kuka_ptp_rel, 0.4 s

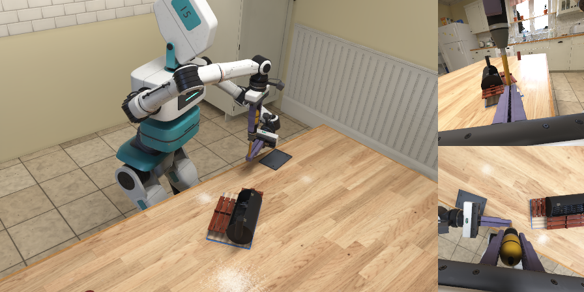R joints 129 8 -108 80 -50 87 65, 435 0 276, 0 0 -100, 0 -100 0, 36. L joints 32 43 -45 100 -54 52 -77, 431 9 116, 0 -98 -17, -100 0 0, 3. Torso joints 279. Base. Camera 935 -1310 1094, -37 75 -55, 88 48 6

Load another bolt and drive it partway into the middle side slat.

R: PTP_REL {A1 -0.27, A2 0.20, A3 -0.19, A4 0.87, A5 -0.30, A6 -0.71, A7 0.41}
R: GRIP(26.0)
L: PTP_REL {A1 -0.08, A2 0.00, A3 0.05, A4 -0.11, A5 0.05, A6 0.09, A7 -0.17}
L: GRIP(5.4)
